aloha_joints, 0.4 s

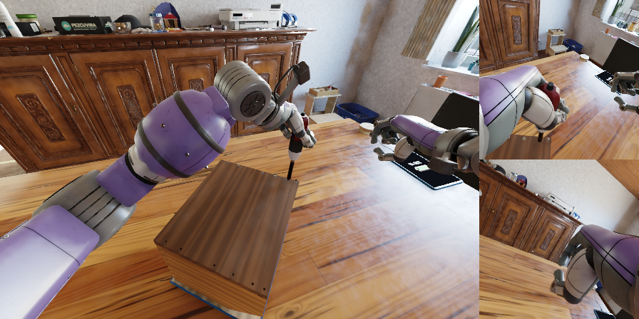R joints 28 62 12 121 49 -51 27, 538 -351 303, 52 13 -85, 85 0 52, 2, tips 18 34 107, 18 59 108, 6 43 74, -10 41 66. L joints 93 8 -55 94 51 -72 77, 528 -179 331, -16 -66 -73, -98 17 7, 0, tips 15 -40 122, 23 -47 125, 6 -46 121, -11 -43 54. Torso joints 432. Base. Head -3 38. Camera 171 -4 567, 78 -4 -62, -5 -100 0
[1.627, 0.134, -0.955, 1.645, 0.887, -1.261, 1.352, 0.00, 0.015, -0.040, 0.122, 0.023, -0.047, 0.125, 0.006, -0.046, 0.121, -0.011, -0.043, 0.054, 0.495, 1.076, 0.213, 2.106, 0.863, -0.883, 0.479, 0.02, 0.018, 0.034, 0.107, 0.018, 0.059, 0.108, 0.006, 0.043, 0.074, -0.010, 0.041, 0.066, 0.432, 0.000, 0.000, 0.000, -0.048, 0.668]

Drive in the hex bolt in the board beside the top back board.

[1.610, 0.137, -0.960, 1.644, 0.882, -1.250, 1.351, 0.00, 0.015, -0.068, 0.109, 0.017, -0.030, 0.116, 0.004, -0.034, 0.111, -0.010, -0.044, 0.056, 0.500, 1.077, 0.209, 2.105, 0.862, -0.884, 0.480, 0.02, 0.018, 0.034, 0.107, 0.018, 0.059, 0.108, 0.006, 0.043, 0.074, -0.010, 0.041, 0.066, 0.431, 0.000, 0.000, 0.000, -0.048, 0.668]
